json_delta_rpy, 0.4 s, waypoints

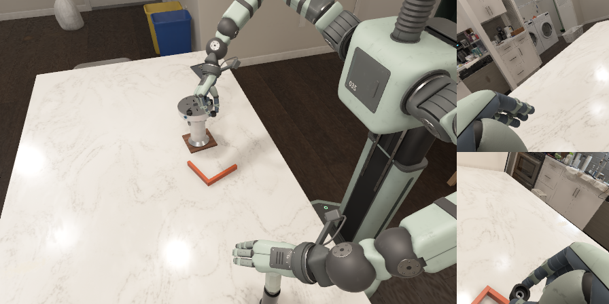R 502 -212 992, -17 41 -90, 92 40 0, 8, tips 13 23 104, 13 51 106, 6 37 56, -8 35 50. L 539 313 1028, -1 -45 -89, -92 36 -17, 81, tips 13 9 104, 18 -86 105, 4 -88 105, -10 -88 102. Base. Camera 691 588 1613, -21 -68 -70, -95 30 -1

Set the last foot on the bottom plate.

{"right": {"position": {"x": 41.7, "y": -133.0, "z": -0.5}, "rotation": {"roll": 0.2, "pitch": 0.2, "yaw": -7.0}, "grip": 0.00, "thumb": {"thumb_x": 0.7, "thumb_y": 7.2, "thumb_z": -1.1}, "index": {"index_x": 0.9, "index_y": -6.8, "index_z": -2.5}, "middle": {"middle_x": -0.1, "middle_y": -0.1, "middle_z": 0.5}, "ring": {"ring_x": 0.0, "ring_y": 0.0, "ring_z": -0.1}}, "left": {"position": {"x": 0.0, "y": -0.3, "z": 0.0}, "thumb": {"thumb_x": 0.3, "thumb_y": 0.7, "thumb_z": -0.4}, "index": {"index_x": 0.1, "index_y": -2.1, "index_z": 0.0}, "middle": {"middle_x": 0.0, "middle_y": 0.1, "middle_z": 0.0}, "ring": {"ring_x": -0.1, "ring_y": 0.0, "ring_z": 0.0}}, "base": {"forward": -0.2, "left": 0.0, "turn_left": 0.0}}
